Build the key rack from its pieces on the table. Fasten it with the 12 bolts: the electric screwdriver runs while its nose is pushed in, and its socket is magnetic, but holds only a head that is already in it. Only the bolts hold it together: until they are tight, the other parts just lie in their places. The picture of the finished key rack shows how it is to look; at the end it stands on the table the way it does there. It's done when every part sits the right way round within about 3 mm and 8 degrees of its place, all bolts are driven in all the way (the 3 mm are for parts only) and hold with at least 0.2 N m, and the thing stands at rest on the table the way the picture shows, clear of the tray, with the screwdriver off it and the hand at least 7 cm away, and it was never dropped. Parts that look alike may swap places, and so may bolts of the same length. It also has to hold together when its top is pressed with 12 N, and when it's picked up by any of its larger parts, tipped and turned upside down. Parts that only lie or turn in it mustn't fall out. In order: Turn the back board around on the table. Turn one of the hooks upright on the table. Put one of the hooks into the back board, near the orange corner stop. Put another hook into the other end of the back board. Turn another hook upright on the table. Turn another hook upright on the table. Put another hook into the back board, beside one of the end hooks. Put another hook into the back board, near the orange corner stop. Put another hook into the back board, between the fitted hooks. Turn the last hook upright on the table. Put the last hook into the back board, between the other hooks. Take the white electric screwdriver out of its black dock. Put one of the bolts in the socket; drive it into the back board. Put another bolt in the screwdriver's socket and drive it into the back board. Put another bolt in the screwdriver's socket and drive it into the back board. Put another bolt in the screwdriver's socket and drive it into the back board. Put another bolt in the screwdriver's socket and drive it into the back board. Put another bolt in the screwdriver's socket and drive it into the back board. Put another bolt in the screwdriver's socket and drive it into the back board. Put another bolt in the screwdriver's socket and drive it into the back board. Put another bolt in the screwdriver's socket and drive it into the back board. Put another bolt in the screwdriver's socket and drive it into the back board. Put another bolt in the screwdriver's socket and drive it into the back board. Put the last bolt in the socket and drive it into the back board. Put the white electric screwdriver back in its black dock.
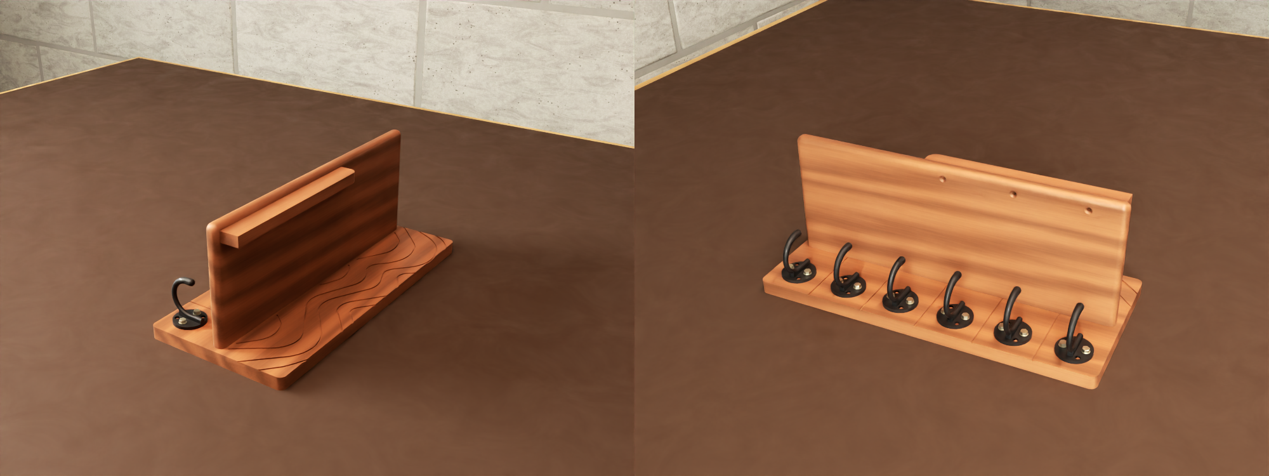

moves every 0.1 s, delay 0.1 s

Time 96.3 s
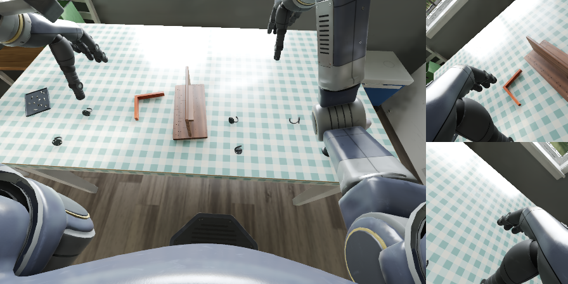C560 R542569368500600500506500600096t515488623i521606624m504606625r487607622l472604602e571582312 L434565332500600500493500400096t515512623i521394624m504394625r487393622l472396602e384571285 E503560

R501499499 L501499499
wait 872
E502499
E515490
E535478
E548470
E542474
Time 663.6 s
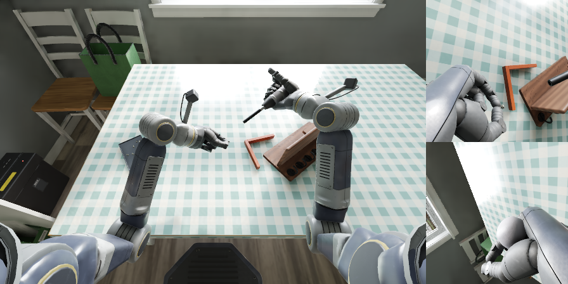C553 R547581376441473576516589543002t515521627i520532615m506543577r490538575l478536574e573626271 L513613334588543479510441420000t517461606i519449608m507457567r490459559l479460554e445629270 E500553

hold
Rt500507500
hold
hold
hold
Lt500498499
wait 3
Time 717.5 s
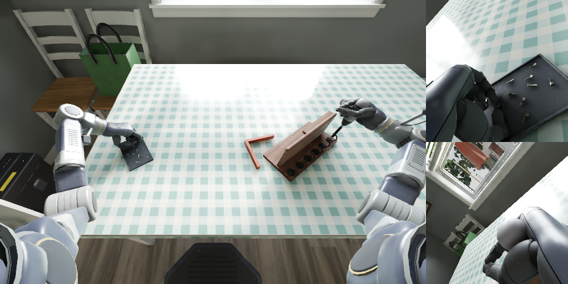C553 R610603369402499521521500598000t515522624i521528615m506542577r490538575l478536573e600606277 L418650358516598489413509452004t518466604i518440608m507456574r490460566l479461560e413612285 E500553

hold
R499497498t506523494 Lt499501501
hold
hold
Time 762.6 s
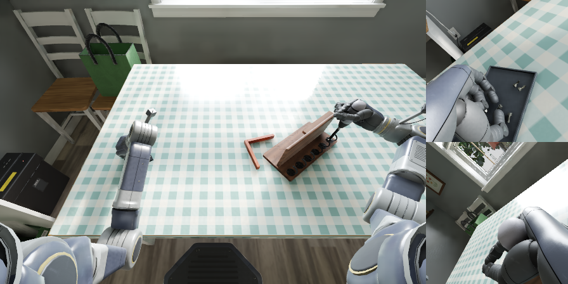C553 R603603363400504503503498600000t516522624i521527614m506542576r490538575l478536573e602604278 L424648352502598517597502478003t518466606i518440608m507456574r490460566l479461560e440630265 E500553

R499500499 L499503498
R497500501 L499502498
R496500501
R497499499
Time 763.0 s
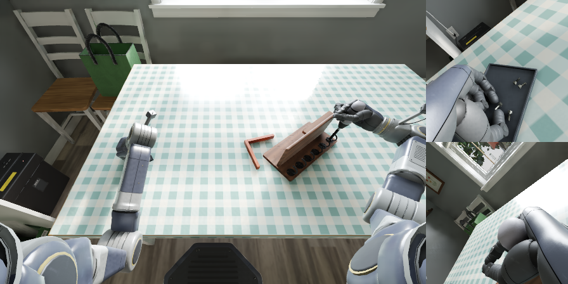C553 R604603363400504503503498600000t516522624i521527614m506542576r490538575l478536573e602604278 L424649351502598518597502477003t518466606i518440608m507456574r490460566l479461560e441631264 E500553

R499499497
R502499495
L499501499t499501501
R499499497
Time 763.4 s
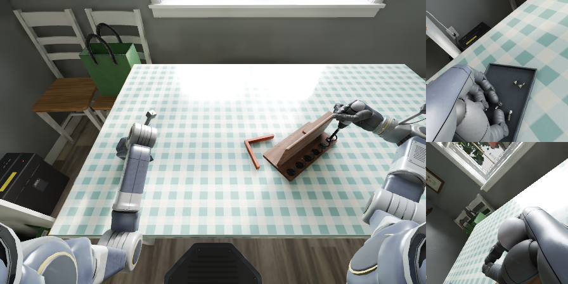C553 R604603362400505503503498600000t516522624i521527614m506542576r490538575l478536573e602604277 L424649351502598518597502477003t518466606i518440608m507456574r490460566l479461560e441631264 E500553

R497500500
R496500503
R496500503i504483485
R498498501
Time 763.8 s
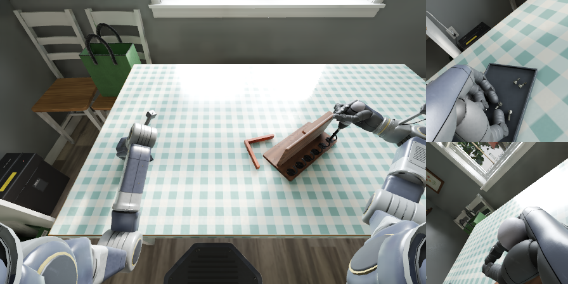C553 R603604363400505503503498600000t516522624i521527614m506542576r490538575l478536573e602604278 L424649351503598518597502477003t518466606i518440608m507456574r490460566l479461560e441631264 E500553

R501496498
R503496495t506524494i504483484 L499501499
R501498496
R497499499 Lt500502501
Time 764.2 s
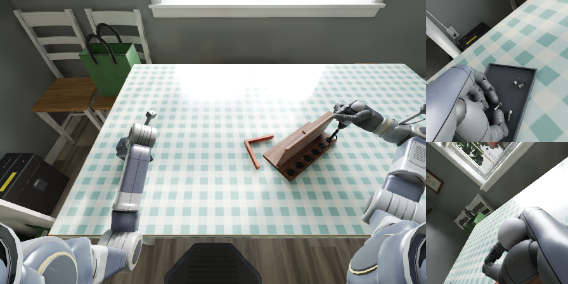C553 R604604362400504503503498600000t516522624i521528614m506542576r490538575l478536573e602604277 L424649351503598518597502477003t517466606i518440608m507456574r490460566l479461560e440631264 E500553

Lt500502502
R497500500
hold
hold
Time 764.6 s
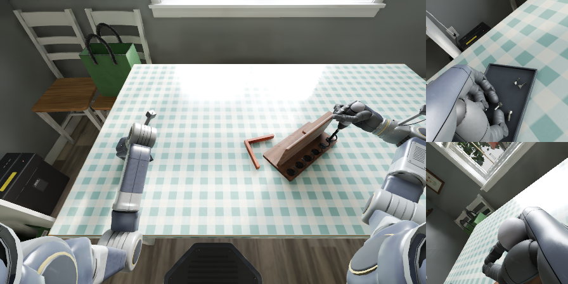C553 R603604362400504503503498600000t515522624i521527614m506542576r490538575l478536573e601604277 L424649351502598518597502478003t518466606i518440608m507456574r490460566l479461560e440630264 E500553

hold
hold
hold
hold
hold
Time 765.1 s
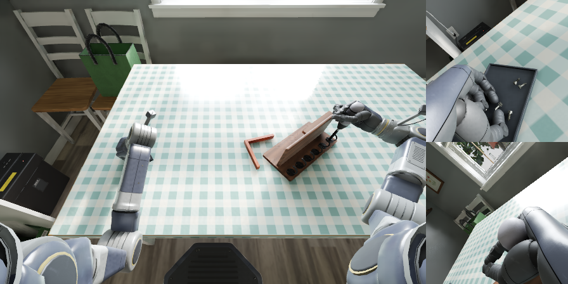C553 R603604362400504503503498600000t515522624i521527614m506542576r490538575l478536573e601604277 L424649351502598518597502478003t518466606i518440608m507456574r490460566l479461560e440630264 E500553

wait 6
Lt499503502
hold
hold
hold
R499499499
R500500499
R500501499
R500502499
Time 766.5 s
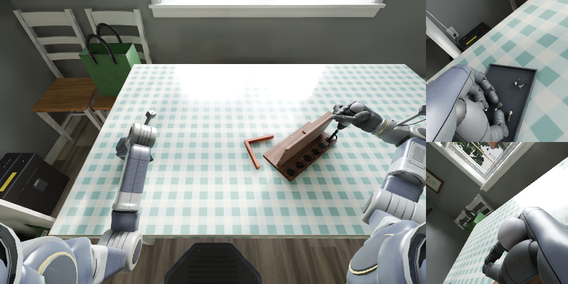C553 R603605362400504503503498600000t515522624i521527614m506542576r490538575l478536573e601604278 L424649351502598518597502478003t517466607i518440608m507456574r490460566l479461560e440630264 E500553

R499504499
R499505499
R499505499
R499505500t507525493
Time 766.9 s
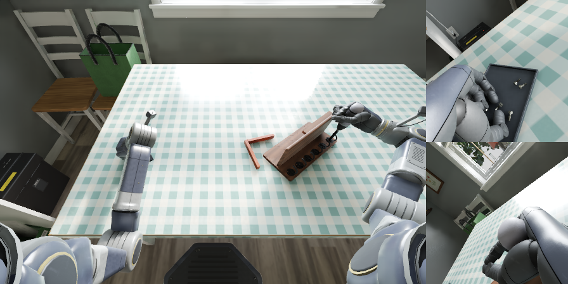C553 R604605363400504503503498600000t515522624i521527614m506542576r490538575l478536573e602604278 L424649352503598518597502478004t518467607i518440608m507456574r490460566l479461560e441630264 E500553

R500505500 Lt500502501
hold
Lt499501500
hold
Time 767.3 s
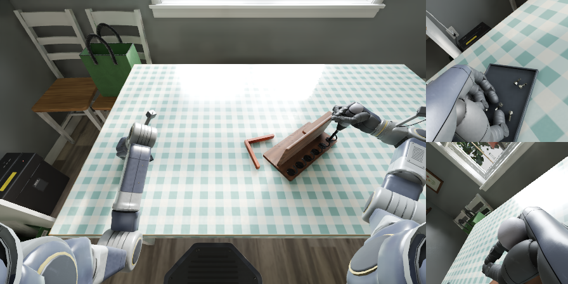C553 R604606363400505503503498600000t516522624i521527614m506542576r490538575l478537573e602604279 L424649352503598518597501478004t518467606i518440608m507456574r490460566l479461560e441631265 E500553

hold
Lt499501500
R500504499
Lt499500500
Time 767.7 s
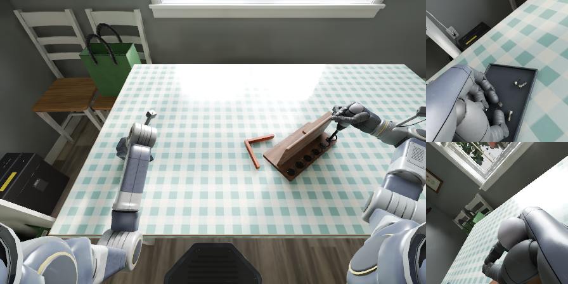C553 R604606363400505503503498600000t516522624i521527614m506542576r490538575l478537573e602604278 L424649352503598518597501477004t518467606i518440608m507456574r490460566l479461560e441631264 E500553

R500504499 Lt499500499
Lt500500501i500501500
R500504499 Lt501498500i500503499m500500498r500500498l500500498
Lm500500497r500500497
